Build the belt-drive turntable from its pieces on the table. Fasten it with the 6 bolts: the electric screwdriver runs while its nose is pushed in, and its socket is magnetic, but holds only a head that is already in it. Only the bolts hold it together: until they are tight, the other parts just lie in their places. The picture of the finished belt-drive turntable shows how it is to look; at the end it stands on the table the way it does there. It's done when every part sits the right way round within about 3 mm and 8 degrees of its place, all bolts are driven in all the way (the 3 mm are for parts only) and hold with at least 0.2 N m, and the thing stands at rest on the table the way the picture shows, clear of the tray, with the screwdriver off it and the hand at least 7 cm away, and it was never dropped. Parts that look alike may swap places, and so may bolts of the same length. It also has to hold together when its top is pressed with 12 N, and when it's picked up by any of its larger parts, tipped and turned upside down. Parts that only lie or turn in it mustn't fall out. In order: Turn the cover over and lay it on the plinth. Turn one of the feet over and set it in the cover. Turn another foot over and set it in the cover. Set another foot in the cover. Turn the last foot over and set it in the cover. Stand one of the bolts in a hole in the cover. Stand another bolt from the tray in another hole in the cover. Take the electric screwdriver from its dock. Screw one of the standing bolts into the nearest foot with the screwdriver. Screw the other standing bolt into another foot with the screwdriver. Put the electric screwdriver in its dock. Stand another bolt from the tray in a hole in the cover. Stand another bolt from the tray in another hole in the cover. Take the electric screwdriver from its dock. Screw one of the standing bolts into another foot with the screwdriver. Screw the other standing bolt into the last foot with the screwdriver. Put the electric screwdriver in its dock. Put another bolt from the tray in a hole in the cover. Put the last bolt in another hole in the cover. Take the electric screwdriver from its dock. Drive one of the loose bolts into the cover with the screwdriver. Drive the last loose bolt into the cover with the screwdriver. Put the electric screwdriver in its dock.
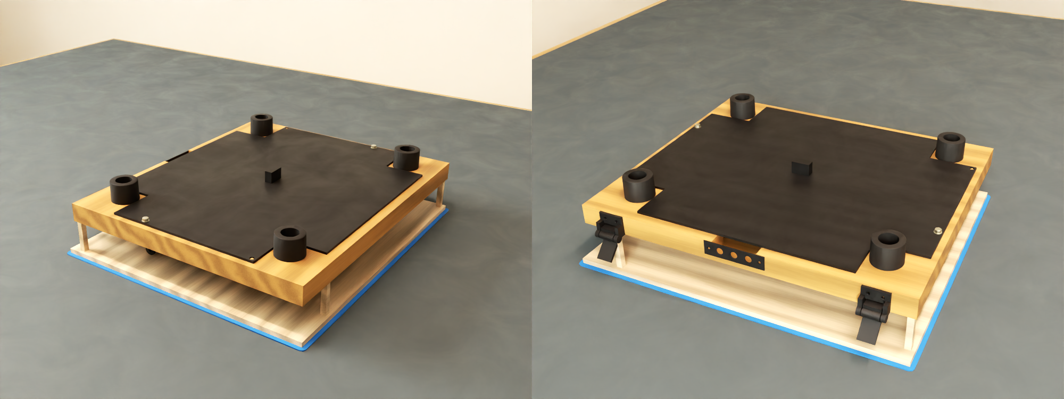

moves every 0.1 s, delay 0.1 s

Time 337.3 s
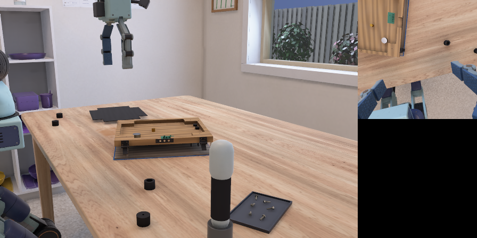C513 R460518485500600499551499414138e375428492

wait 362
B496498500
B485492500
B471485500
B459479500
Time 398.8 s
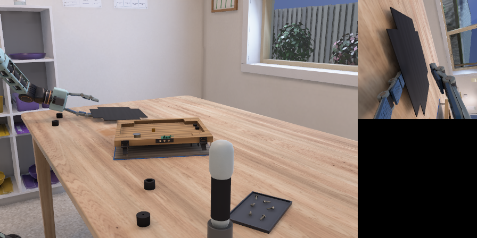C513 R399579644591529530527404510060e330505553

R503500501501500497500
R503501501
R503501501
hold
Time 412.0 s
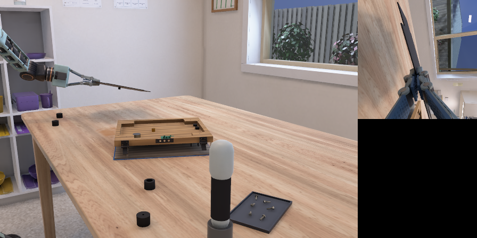C513 R406547641593522530516404522001e331485548

R517466481484498496500
R517472479482497496500
R517477478482497496500
R517481479482497497500
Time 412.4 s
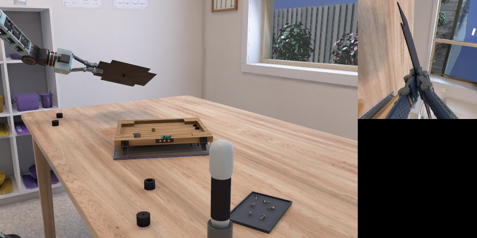C513 R413533632593524529509412547001e334469540

R517484480482497497500
R517486479483497496500
R518488479483496496500
R518490479482496497500
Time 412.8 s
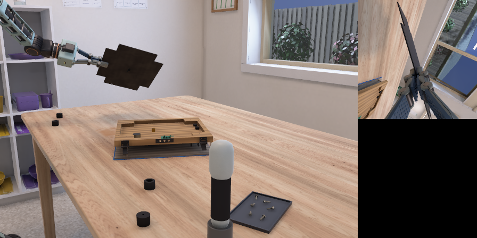C513 R421526623592527527501428569001e338459534

R518491479482497497500
R517493480482496497500
R516494479482496497500
R515494477482496496500
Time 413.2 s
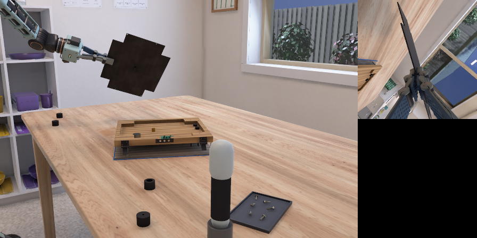C513 R429523613592531525493450586001e342452528

R514496478483496496500
R514497478483496496500
R513497478482495496500
R512497479482495496500
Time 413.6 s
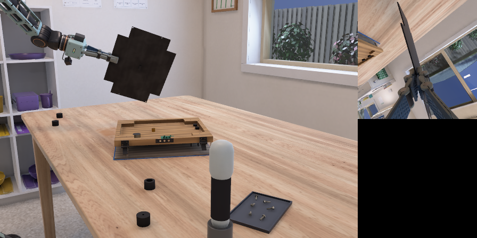C513 R435521604592532523485475596001e344447523

R512497479483496495500
R512498478483496495500
R511500478483495495500
R510502477483496495500
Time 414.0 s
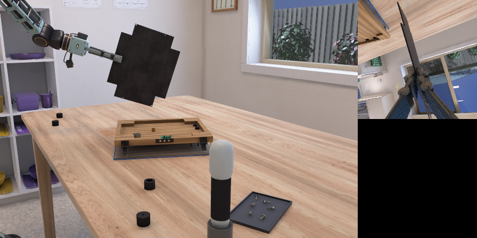C513 R440520594592532522476502597001e346443518

R509503478482496494500
R509503478482496494500
R509502478483496494500
R508503477483496494500
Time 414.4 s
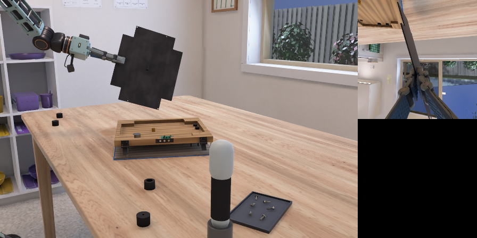C513 R444521584594529520471530591001e347441515

R507505476483496494500
R506506475483497493500e498502497
R506506475483497493500
R505506476483497493500
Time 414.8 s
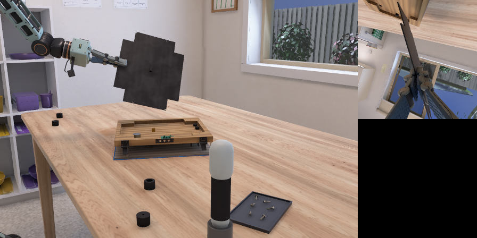C513 R447523574595525519470555578001e347441513

R505507475483498493500
R504510476483498493500
R503512476482498493500
R502513476483498493500
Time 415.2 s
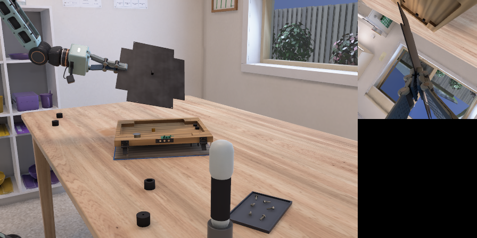C513 R449527563597520517474576559001e347442514

R500514476483498493500
R499517475483499493500
R499521475482499493500
R497526475482499493500e494525530
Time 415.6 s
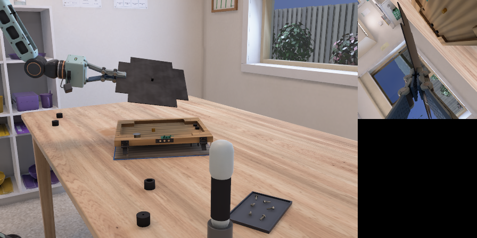C513 R449534552598514516482592536001e346446520

R494532476484500494500
R490537479486500495500
R487542482487500496500
R486542486490500497500
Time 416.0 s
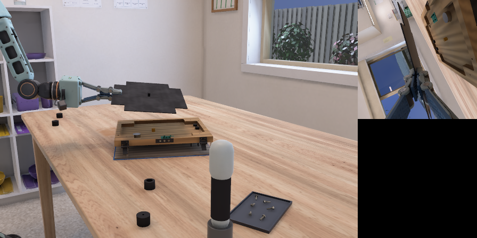C513 R446549542599508514490599513001e344460535

R488539489493501497500
R490534491495501498500
R491528492496500499500
R493521493497500500500
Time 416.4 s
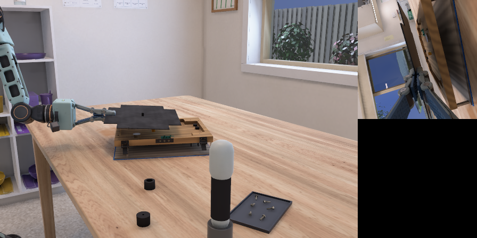C513 R441565538599506513494600502001e341480547

R496515495497500500500
R497511496
R499505498
hold
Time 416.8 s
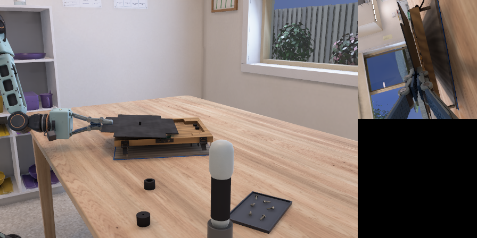C513 R439571536599506513494600499001e341488550

R500500500
R500500500500500499500
hold
hold
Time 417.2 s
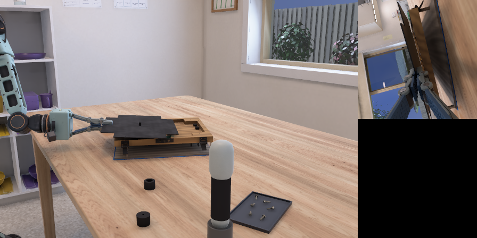C513 R439571536599506513494600499001e341488550

hold
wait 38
R500502500500500499500
R499504501500500498500
R499504501500500497500
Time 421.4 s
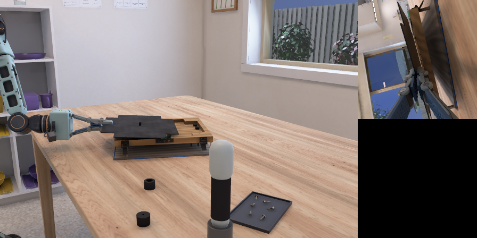C513 R439572536599505513495600499001e341489551

R499504502
hold
R500502500
R500502500
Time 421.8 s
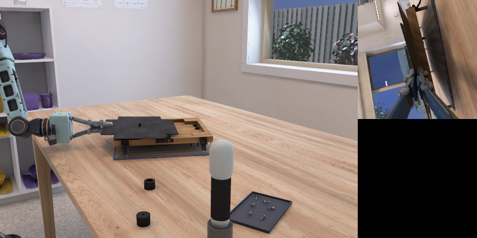C513 R439573536599503513497600499001e340493552

hold
hold
R499500500500500500516
hold
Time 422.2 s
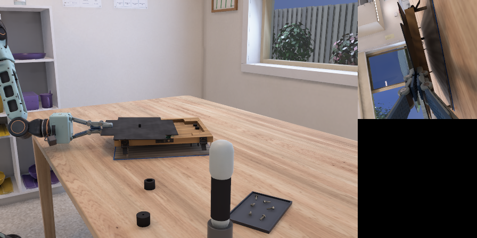C513 R439574536599503513497600499001e340493552

hold
hold
hold
hold
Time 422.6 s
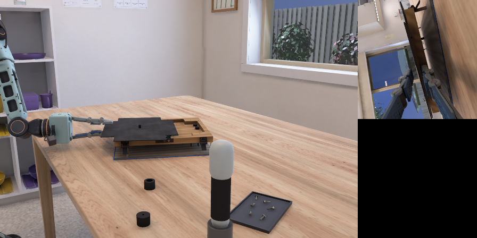C513 R438574536599503513497600499022e340493552

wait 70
R496500500
R490500499
R482500498
R476501496
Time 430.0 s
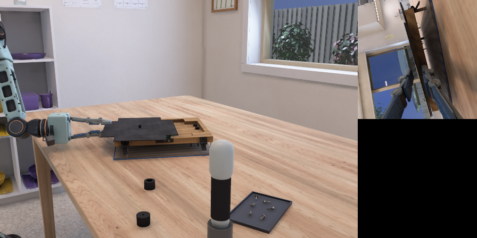C513 R436574536599503513497600499022e339493552

R477501497
R483500498
R490498499
R494496499
